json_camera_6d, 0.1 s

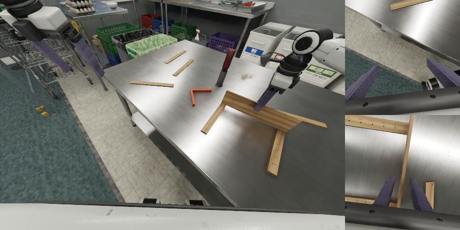R 398 -45 530, 0 64 77, 62 -60 50, 39. L -316 -158 404, 4 46 89, 98 16 -13, 128. Base. Head 2 51. Camera 471, 0 -63 -78
{"right": {"position": [0.398, -0.045, 0.530], "rotation": [-0.783, -0.480, 0.396, 0.622, -0.604, 0.498], "gripper": 0.039}, "left": {"position": [-0.316, -0.158, 0.404], "rotation": [0.205, -0.872, 0.444, 0.978, 0.162, -0.132], "gripper": 0.128}, "base": [0.000, 0.000, 0.000], "head": [0.030, 0.887]}

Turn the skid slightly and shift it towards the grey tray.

{"right": {"position": [0.398, -0.042, 0.533], "rotation": [-0.783, -0.481, 0.395, 0.622, -0.605, 0.497], "gripper": 0.039}, "left": {"position": [-0.316, -0.159, 0.404], "rotation": [0.205, -0.872, 0.444, 0.978, 0.162, -0.132], "gripper": 0.128}, "base": [0.000, 0.000, 0.000], "head": [0.030, 0.887]}
